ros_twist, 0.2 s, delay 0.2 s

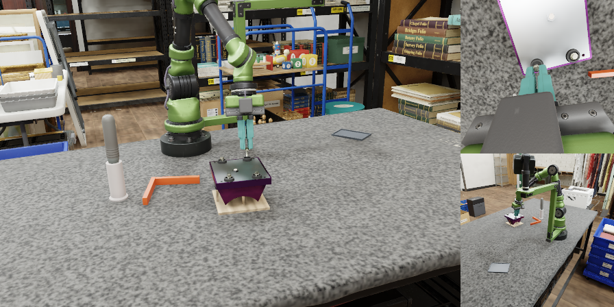R 382 72 121, 26 -8 -96, -26 -96 1, 8. Camera 1345 -289 467, -89 29 -34, 33 94 -4

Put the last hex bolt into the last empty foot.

twist: {linear: {x: 0.002, y: -0.002, z: -0.015}, angular: {x: 0.00, y: 0.00, z: 0.00}}
gripper: {position: 0.000}
